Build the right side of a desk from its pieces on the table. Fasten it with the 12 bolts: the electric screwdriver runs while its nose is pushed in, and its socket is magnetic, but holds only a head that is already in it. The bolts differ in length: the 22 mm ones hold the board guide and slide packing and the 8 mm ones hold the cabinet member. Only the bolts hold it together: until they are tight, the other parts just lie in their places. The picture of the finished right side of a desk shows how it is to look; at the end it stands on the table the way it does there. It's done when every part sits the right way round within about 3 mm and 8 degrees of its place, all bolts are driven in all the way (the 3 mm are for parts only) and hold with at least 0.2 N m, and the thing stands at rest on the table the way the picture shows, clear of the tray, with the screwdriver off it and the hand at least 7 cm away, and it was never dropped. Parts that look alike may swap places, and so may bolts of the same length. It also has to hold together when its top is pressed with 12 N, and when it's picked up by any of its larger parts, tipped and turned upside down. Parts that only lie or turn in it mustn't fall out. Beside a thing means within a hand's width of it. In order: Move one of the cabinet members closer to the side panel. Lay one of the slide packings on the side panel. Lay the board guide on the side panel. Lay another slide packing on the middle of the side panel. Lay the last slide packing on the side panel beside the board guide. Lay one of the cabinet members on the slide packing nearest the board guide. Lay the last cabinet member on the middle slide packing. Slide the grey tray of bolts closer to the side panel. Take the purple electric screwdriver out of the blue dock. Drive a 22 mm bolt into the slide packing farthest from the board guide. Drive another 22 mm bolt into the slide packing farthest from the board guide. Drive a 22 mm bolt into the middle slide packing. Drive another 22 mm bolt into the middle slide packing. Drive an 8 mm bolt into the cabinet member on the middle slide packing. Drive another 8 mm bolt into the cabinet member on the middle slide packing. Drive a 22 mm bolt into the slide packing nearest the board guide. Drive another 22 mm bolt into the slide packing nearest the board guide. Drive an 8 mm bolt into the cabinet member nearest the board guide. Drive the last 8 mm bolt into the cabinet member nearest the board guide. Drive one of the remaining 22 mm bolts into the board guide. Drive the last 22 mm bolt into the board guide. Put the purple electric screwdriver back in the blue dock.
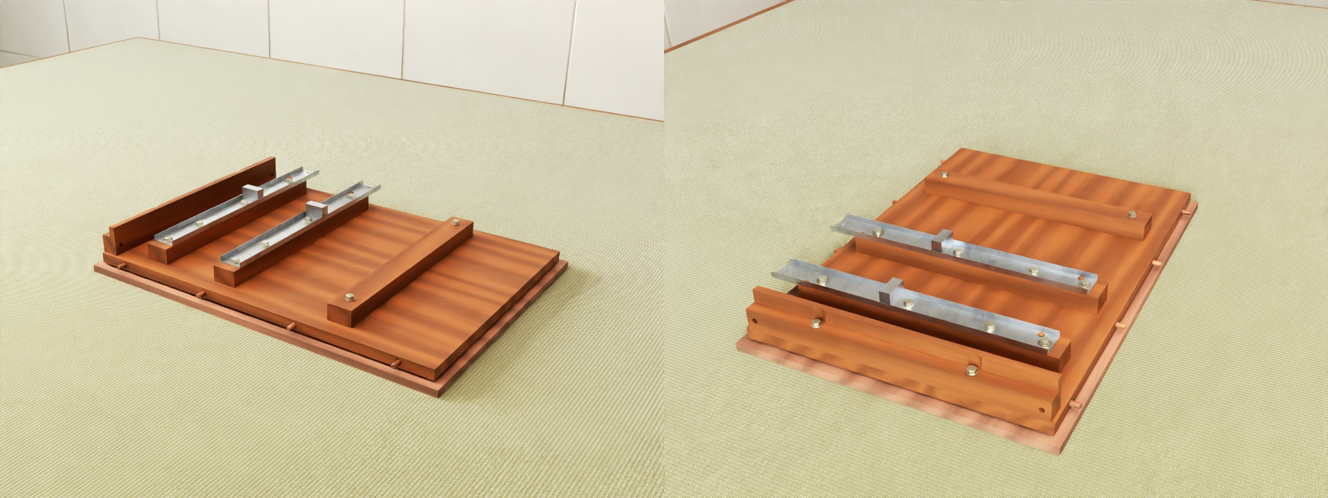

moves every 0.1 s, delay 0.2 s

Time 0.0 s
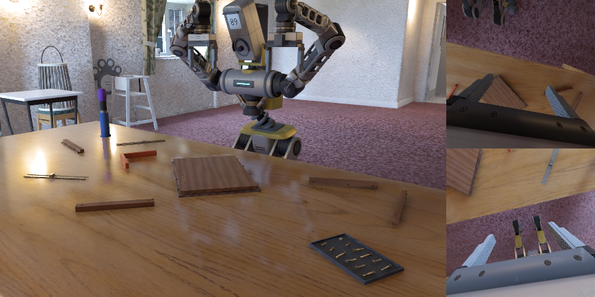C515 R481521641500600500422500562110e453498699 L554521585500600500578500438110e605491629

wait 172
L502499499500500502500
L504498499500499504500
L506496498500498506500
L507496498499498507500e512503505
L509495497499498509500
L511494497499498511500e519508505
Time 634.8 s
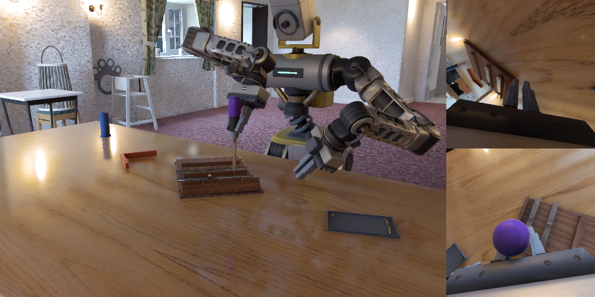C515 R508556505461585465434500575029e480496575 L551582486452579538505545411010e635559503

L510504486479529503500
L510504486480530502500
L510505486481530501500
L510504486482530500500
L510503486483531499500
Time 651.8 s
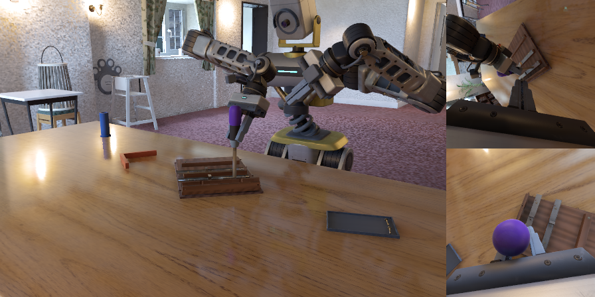C515 R508562505461585465434501575029e480498574 L542535491439563548549578461002e635530493

R500505500 L490520515530481491500
L490524515530482491500
R500505501 L492526516530483491500
L492528518531485490500
R499505501 L491531518531487489500
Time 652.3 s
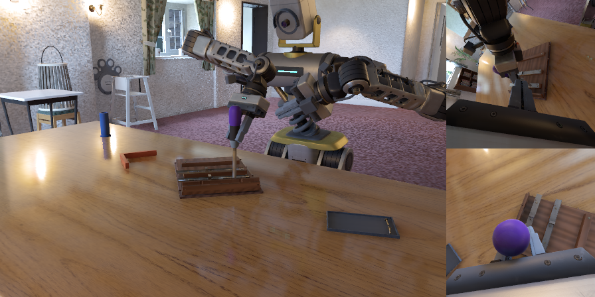C515 R508562505461585465434500575029e480498573 L537546500429544555565571526002e641537497

L491534517531488489500
L491537517531489490500e501515505
R500505501501500500500 L491538517529491490500
L491536515526493490500
L493531514522494492500e495523507
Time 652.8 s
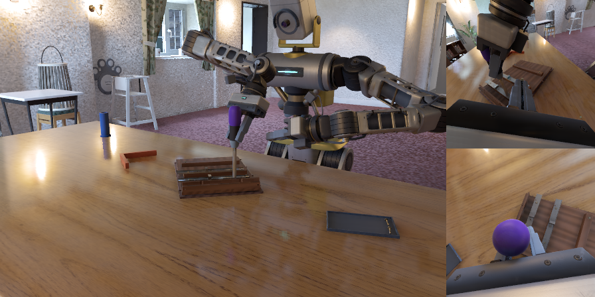C515 R508562505461585464434501575029e480499574 L532565510423525559564528571002e642545500

L495524511517496494500e497523509
L497515507511497496500
L498505504e499509505
L499500502501500499500
hold
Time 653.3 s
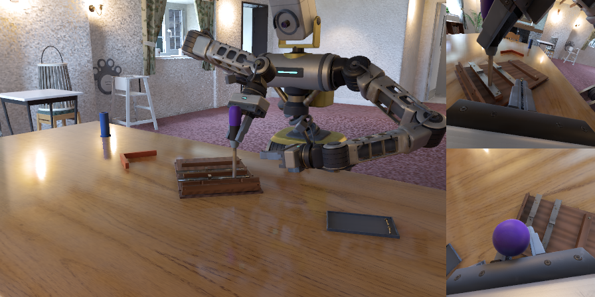C515 R508562505461585464434501575029e480499574 L529576515421516559560501580002e640555504

hold
hold
hold
hold
hold
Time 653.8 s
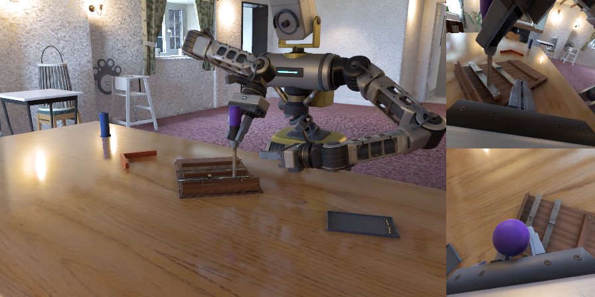C515 R508562505461585464434501575029e480498574 L529576515421516560561500580002e640555504

R500499501
R500484500
R501474500
R503474500
R507483502
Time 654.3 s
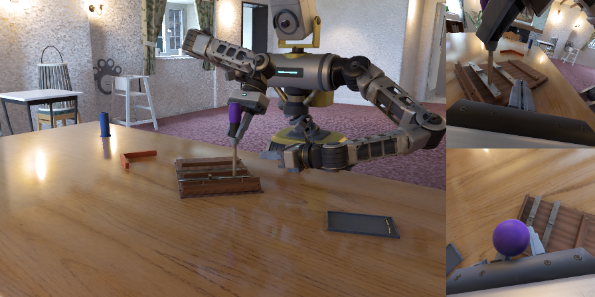C515 R508556505461585465434500575029e480496575 L529576515421516560561500580002e640555504

R512483504
R519480508e511485500
R527477512
R531477514
R528481514
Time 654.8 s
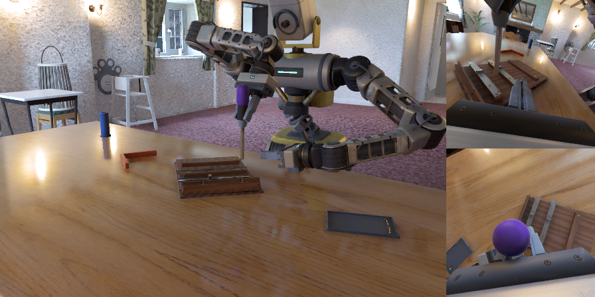C515 R517546508461585465434500575029e485489575 L529576515422516560561500580002e640555504

R523487511
R515494508
R509499505
R504502503
R501502501
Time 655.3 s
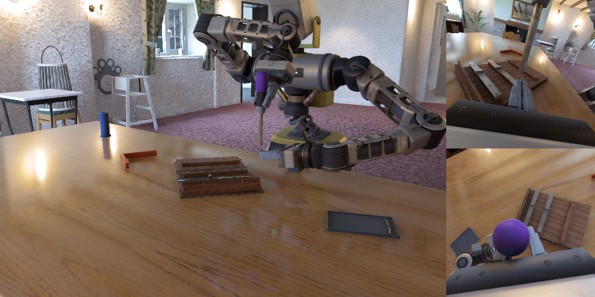C515 R528540514461585465434500575029e490486574 L529576515421516560561500580002e640555504

hold
hold
hold
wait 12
L500498500
L500497499
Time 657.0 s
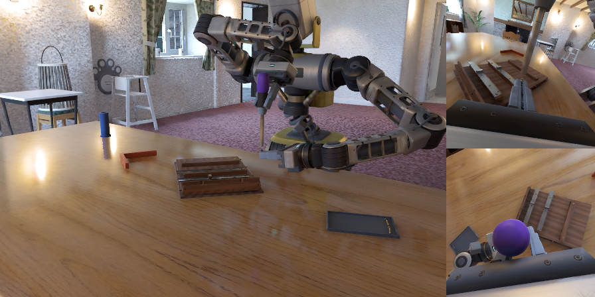C515 R528541514461585465434500575029e490486573 L529576515421516560561500580002e640555504

L500497499
L500497500
L500497500
L500497499
L500498500
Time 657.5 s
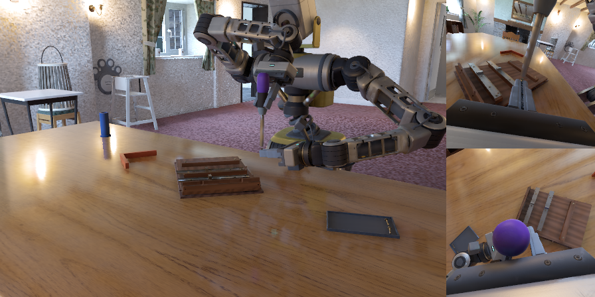C515 R528541514461585465434500575029e490486573 L529574515421516560561500580002e640554503

L500498501
hold
L500499500
L500498500
L500497500
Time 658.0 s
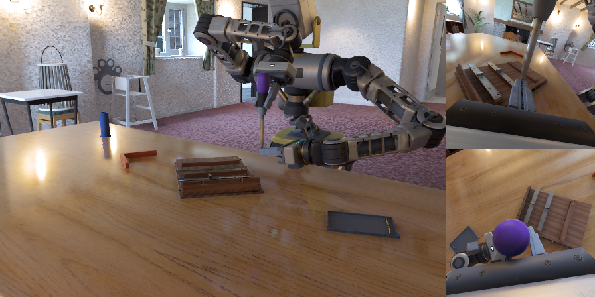C515 R528541514461585465434500575029e490486573 L529573515421516560561500580002e640554503

L500497500
L500497500500500501500
L500496500
L500495500
L499495500
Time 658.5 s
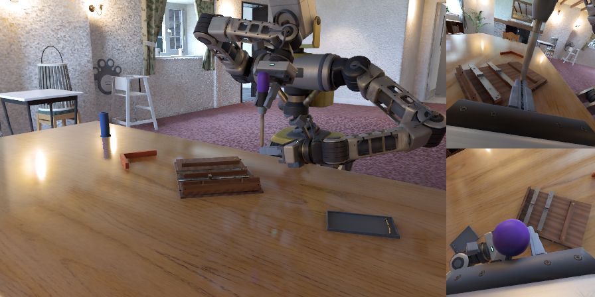C515 R528540514461585465434500575029e490486574 L529572515421516560560500580002e641554503

L499495501
L499495501
hold
L500495500
L500495500
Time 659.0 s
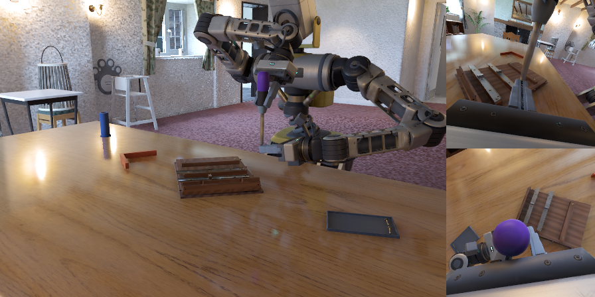C515 R528540514461585465434500575029e490486574 L529571515421517560560501580002e641553503

hold
hold
L501499500
L501501500
L501502500
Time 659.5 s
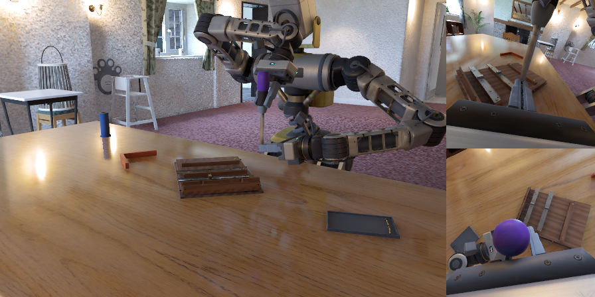C515 R528540514461585465434500575029e490486574 L529570515421516560561501580002e641553503

L500503500
L500502500
R500502500
hold
hold
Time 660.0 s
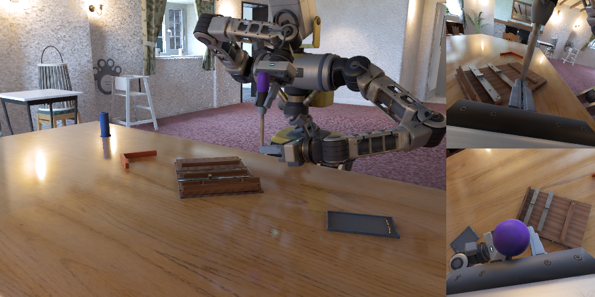C515 R528540514461585465434500575029e490486574 L529572515421516560561501580001e641554503

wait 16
L500500500500500500515
L500500500500500500508
hold
hold
L501501499
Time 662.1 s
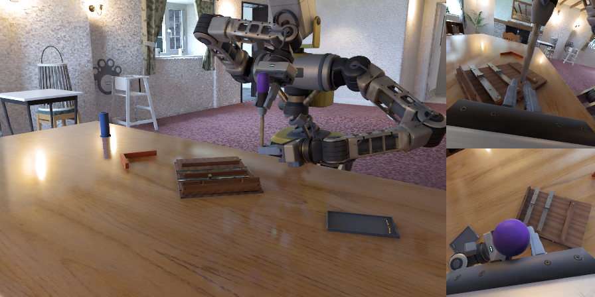C515 R528541514461585465434500575029e490486573 L529572515421516560561501580010e641554503

L502501499
L505502496
R500497500 L508502493499500500500
R500495500 L513502488495501499500
R498494500 L519504481489502497500
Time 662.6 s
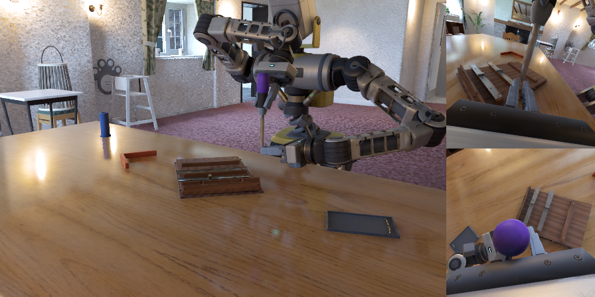C515 R528541514461585465434500575029e490486573 L531572513421516560561501580008e642553503

R493496498 L525507473483504496500
R485499495 L530509467478506494500
R475505493 L532511463474507493500
R466512490e482507508 L532512462472509492500
R460517488 L533512461472510491500
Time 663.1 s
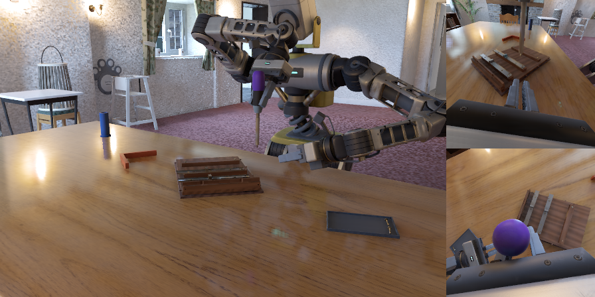C515 R521540512461585465434500575029e486487575 L545576498429543555568522570008e647544502

R458518486 L535511459473512491500
R459517486 L535510459474513490500
R463517486 L534510461475514489500
R470515488 L534510462476516488500
R479513493e494506502 L534509461477517487500e494491495
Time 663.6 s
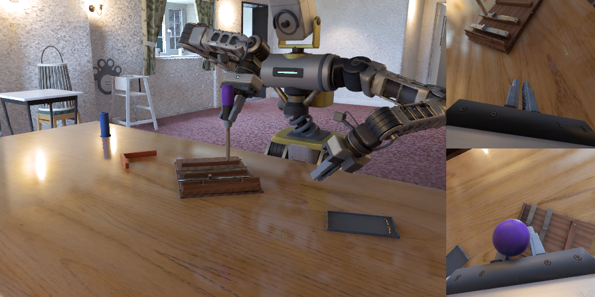C515 R500550504461585465434500575029e476495579 L564582476451578538586536537008e647538500

R488510497 L535508461478518486500
R496506499 L537508460479519486500
R500503500 L535509461482519485500
R501501500 L530509464484517486500
L523509470487514488500
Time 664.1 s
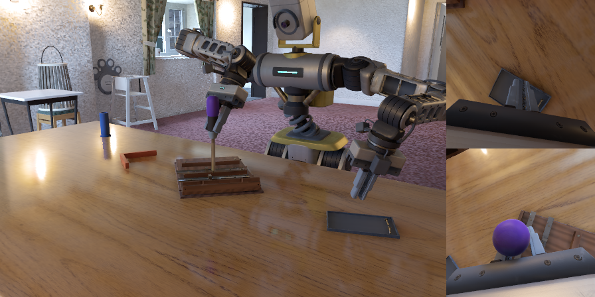C515 R493555502461585465434500575029e474497580 L584587454483598514598518494008e644535498

L517508478490511491500
L511507486494507494500
R500499501 L506505493497503497500
L501503498
hold
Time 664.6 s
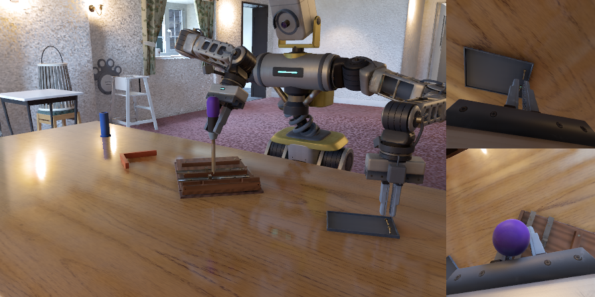C515 R493556502461585465434500575029e474497580 L593590444499600500597501475008e642535497

hold
hold
hold
hold
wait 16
R501500500 L501501502500500499500
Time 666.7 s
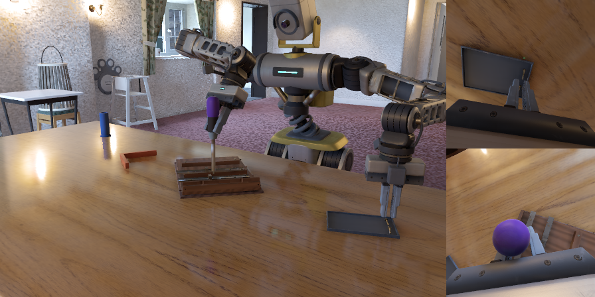C515 R493556502461585465434500575029e474497580 L593591444500600500597500475008e642535497

R501502500 L502501503499499497505
R501504501 L503503506498498495500
R502504501 L504504508498498494503
R502503500 L505505508499498494500
R501503500 L504505508499497494500
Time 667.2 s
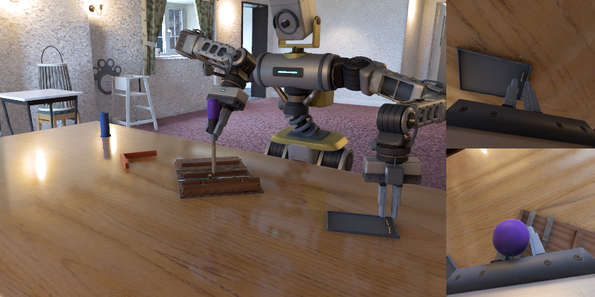C515 R494557503461585465434500575029e474498579 L594592446506600497597493478011e643535497

R500502500 L502505506499498496500
R500502500 L500506504
R500501500 L501505501500500499500
R500501500 L500504500
R499501500 L500503501
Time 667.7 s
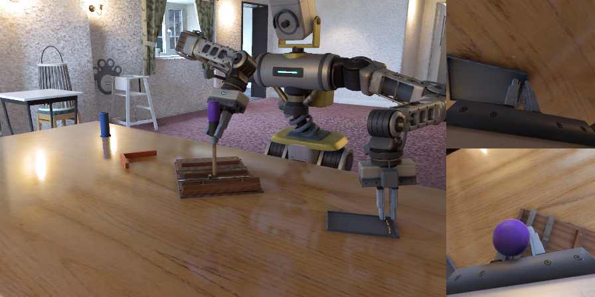C515 R494559502461585465434500575029e474499579 L595595449512599497597487480011e643536498

R499501500 L500503501
R499501500
L500501500500500500496
R500501501
R501502501
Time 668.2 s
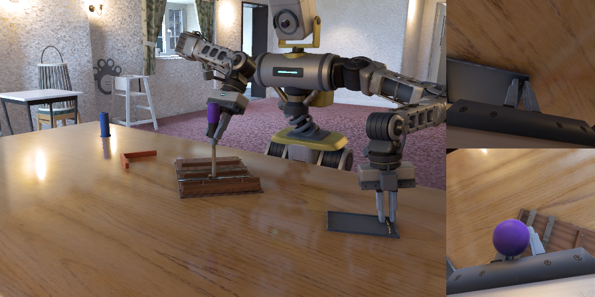C515 R494560502461585465434500575029e474499579 L595596449513599497597487480007e643537498

R501503501 L500500500500500500497
R501502500
R501503500
R501503500500500500500 L499500499
L498500500
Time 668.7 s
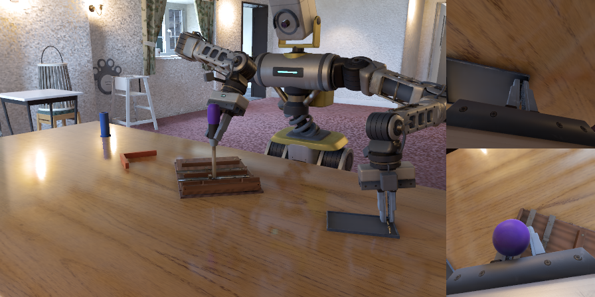C515 R494561503461585465434500575029e474500579 L595596449513599497597487480006e643537498

R500503500 L497500500
L496500500
L496500500
L497500501
L498500501500500500505
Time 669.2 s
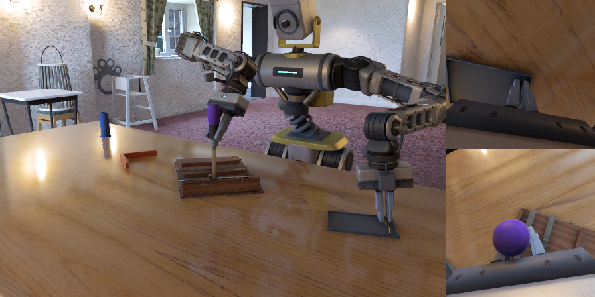C515 R494561503460585465434500575029e474500579 L593596449513599497597487480006e641537497

hold
hold
L499499499
L499497499
L500495498500500501500
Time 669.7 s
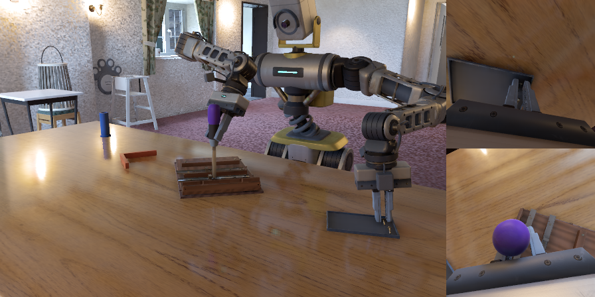C515 R494561503460585465434500575029e474500579 L593596449513599497597487480011e641537497

L500494497500500503500
L499493495501500504500e502494500
L498492493502500505500
L498493492502500506500
L498495492501500506500
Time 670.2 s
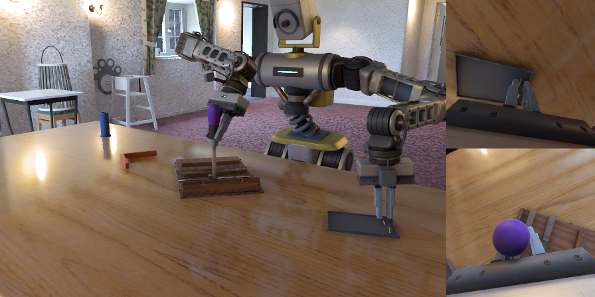C515 R494561503460585465434500575029e474500579 L592592447507600498598493480011e642535497

L499497493501500504500
L499498496501500503500
L499499498
hold
hold
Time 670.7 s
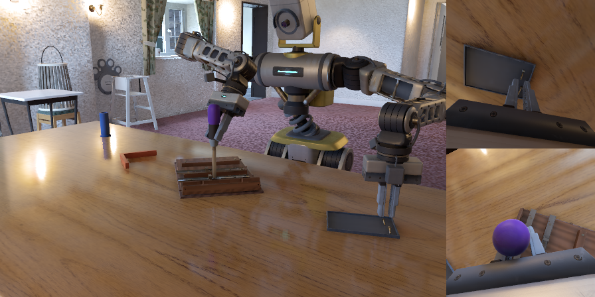C515 R494561503460585465434500575029e474500579 L592591444500600500598500480011e641535497

hold
L500500500
hold
hold
hold
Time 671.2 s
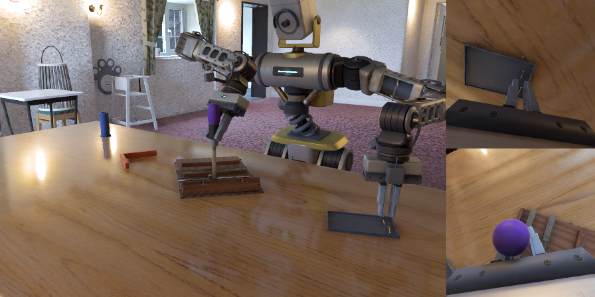C515 R494561503460585465434500575029e474500579 L592591444500600500598500480011e641535497

hold
hold
hold
hold
hold
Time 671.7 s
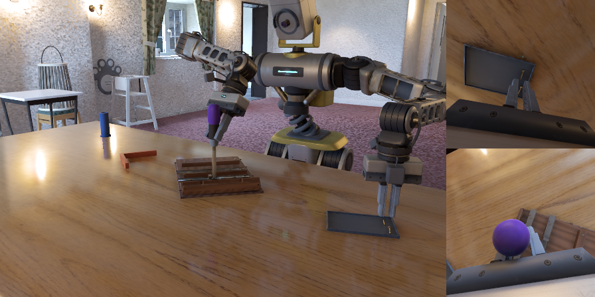C515 R494561503460585465434500575029e474500579 L592591444500600500598500480011e641535497

hold
hold
hold
hold
hold
